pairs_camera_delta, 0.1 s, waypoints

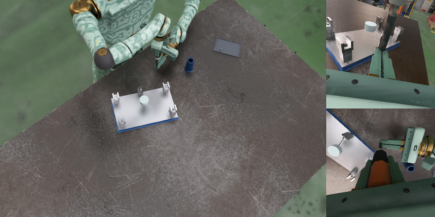R -24 -278 1826, -6 42 90, 28 -86 42, 30. L -30 -221 1964, -52 83 -21, -85 -50 17, 2. Base. Camera 1795, 6 -42 -90

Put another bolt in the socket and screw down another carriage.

R: position x=-1 y=-1 z=-2 rotation rx=-0.4 ry=+0.1 rz=-0.3 grip=-29 | L: position x=+0 y=-2 z=-1 rotation rx=-0.3 ry=-0.2 rz=+0.0 grip=-2 | base forward=+0 left=+0 turn_left=+0.0
